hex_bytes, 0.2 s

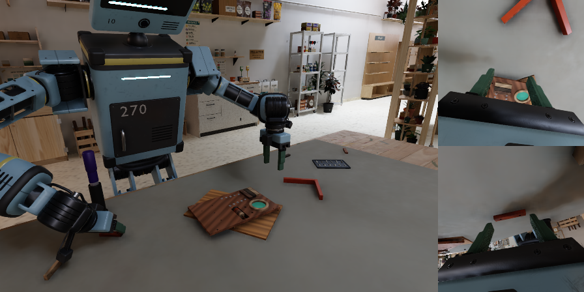R -338 443 604, 5 73 68, -100 0 7, 75. L 189 350 838, 0 100 0, 48 0 -88, 67. Base. Camera 472, -1 31 95, 100 3 0

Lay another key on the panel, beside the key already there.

83C80083D80080080052C80080080080080080064F800800800
